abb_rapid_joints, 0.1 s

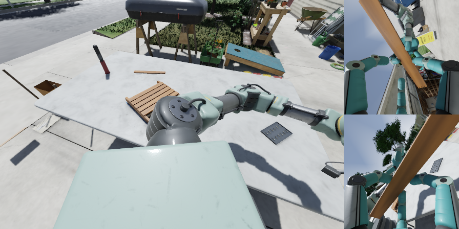R joints 38 45 -40 114 -59 33 -71, 485 -50 1044, 24 96 13, 4 12 -99, 38, tips 0 -30 133, 21 14 132, -21 14 132. L joints 68 34 -67 86 -43 69 81, 494 -15 1060, -26 -97 0, 0 0 -100, 60, tips 0 38 139, 33 -19 140, -32 -19 139. Torso joints 313. Base. Head 85 50. Camera 33 76 1343, 5 63 -77, 100 -9 0
T_ROB_R: MoveAbsJ [38.3,44.8,-40.4,114.4,-59.0,33.3,-71.5], vmax, fine, tool0;
T_ROB_R: g_MoveTo 37.7;
T_ROB_R: Set_thumb [0.0,-30.2,132.9];
T_ROB_R: Set_index [21.1,13.8,132.1];
T_ROB_R: Set_middle [-21.2,13.7,132.3];
T_ROB_L: MoveAbsJ [68.3,33.6,-67.0,85.8,-43.4,68.5,81.4], vmax, fine, tool0;
T_ROB_L: g_MoveTo 59.9;
T_ROB_L: Set_thumb [0.0,38.4,139.0];
T_ROB_L: Set_index [33.1,-18.9,139.6];
T_ROB_L: Set_middle [-32.4,-18.9,139.2];
Set_torso [313.5];
Set_base [0.0,0.0,0.0];
Set_head [85.1,50.5];

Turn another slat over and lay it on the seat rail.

T_ROB_R: MoveAbsJ [39.5,45.2,-40.7,114.8,-59.1,32.8,-70.0], vmax, fine, tool0;
T_ROB_R: g_MoveTo 23.0;
T_ROB_R: Set_thumb [0.0,-21.1,128.9];
T_ROB_R: Set_index [20.9,7.9,131.0];
T_ROB_R: Set_middle [-20.2,6.8,130.4];
T_ROB_L: g_MoveTo 60.1;
T_ROB_L: Set_thumb [0.0,37.9,139.0];
T_ROB_L: Set_index [33.1,-18.8,139.7];
T_ROB_L: Set_middle [-32.7,-18.9,139.6];
